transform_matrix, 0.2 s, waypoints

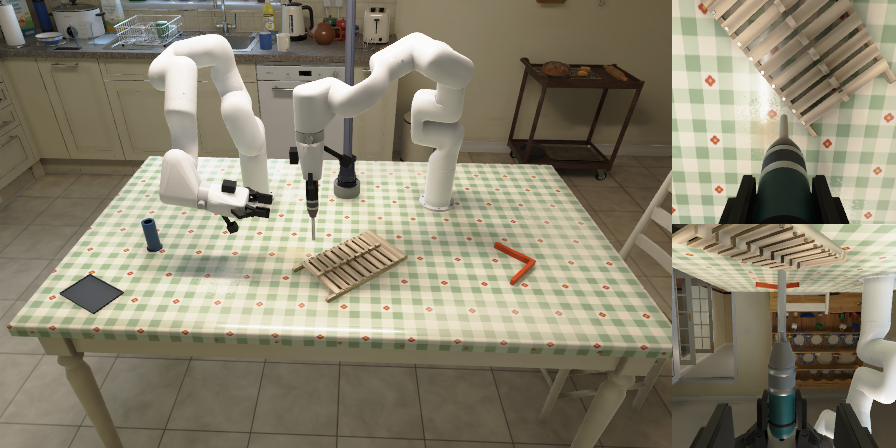R 413 -230 196, -4 98 -18, -100 -4 0, 62. L 410 -92 253, 0 1 -100, 100 3 0, 34. Camera 1507 12 891, -82 -3 -57, -4 100 1
right matrix: 0.010 -0.999 -0.044 0.413 -0.178 -0.045 0.983 -0.230 -0.984 -0.002 -0.179 0.196; gripper: 0.062
left matrix: -0.035 0.999 -0.001 0.410 0.999 0.035 0.015 -0.092 0.015 0.000 -1.000 0.253; gripper: 0.034

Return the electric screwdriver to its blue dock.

right matrix: 0.005 -0.999 -0.034 0.413 -0.175 -0.034 0.984 -0.221 -0.985 0.001 -0.175 0.188
left matrix: 0.037 0.999 0.002 0.411 0.999 -0.037 0.010 -0.122 0.010 0.002 -1.000 0.243; gripper: 0.000
